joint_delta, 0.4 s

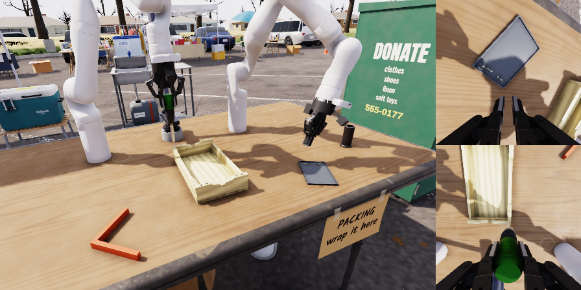R joints 118 19 82 112 -23 68 -28, 245 -49 248, -2 2 -100, 0 -100 -2, 33. L joints -2 39 29 102 -41 61 37, 489 390 100, -1 -34 -94, 27 -91 32, 13. Camera 1073 -218 460, -83 35 -43, 41 91 -4

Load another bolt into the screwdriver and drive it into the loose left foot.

R502499501500501500499468 L588523577494505460257499
